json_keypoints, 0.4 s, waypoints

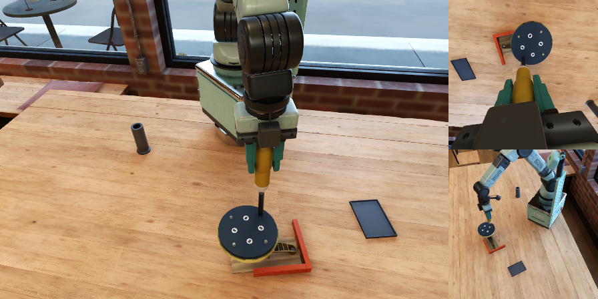R 238 394 286, -2 0 -100, 87 -49 -2, 35. Camera 496 680 667, -39 -63 -67, -83 55 -4
{"arm": {"points": [241.0, 393.2, 406.4, 214.7, 407.1, 286.9, 262.2, 380.1, 285.8]}}

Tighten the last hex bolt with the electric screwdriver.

{"arm": {"points": [240.8, 392.7, 400.4, 229.7, 398.5, 280.7, 247.1, 388.6, 280.3]}}
